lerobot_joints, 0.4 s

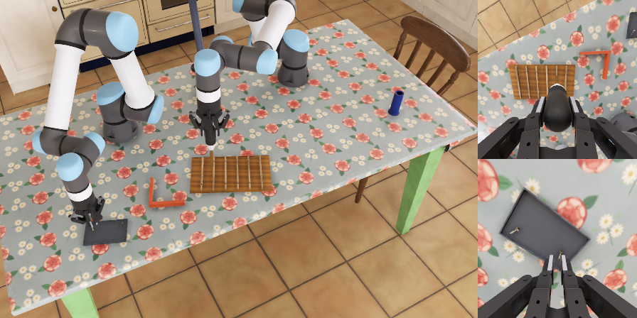R joints -40 14 119 134 90 122, 522 -637 825, 1 0 -100, 30 -95 1, 10. L joints 42 35 53 90 89 19, 517 -180 1053, 2 -4 -100, -40 -92 3, 36. Camera 1603 -565 2151, -62 28 -73, 42 91 -1
{"right_j1.pos": -40.4, "right_j2.pos": 14.4, "right_j3.pos": 119.1, "right_j4.pos": 133.8, "right_j5.pos": 89.7, "right_j6.pos": 122.2, "right_grip.pos": 12, "left_j1.pos": 42.2, "left_j2.pos": 34.7, "left_j3.pos": 52.7, "left_j4.pos": 89.5, "left_j5.pos": 89.3, "left_j6.pos": 18.8, "left_grip.pos": 42}

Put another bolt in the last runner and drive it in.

{"right_j1.pos": -42.1, "right_j2.pos": 14.8, "right_j3.pos": 121.4, "right_j4.pos": 136.5, "right_j5.pos": 89.8, "right_j6.pos": 139.6, "right_grip.pos": 12, "left_j1.pos": 42.2, "left_j2.pos": 34.7, "left_j3.pos": 52.6, "left_j4.pos": 89.4, "left_j5.pos": 89.3, "left_j6.pos": 18.8, "left_grip.pos": 32}
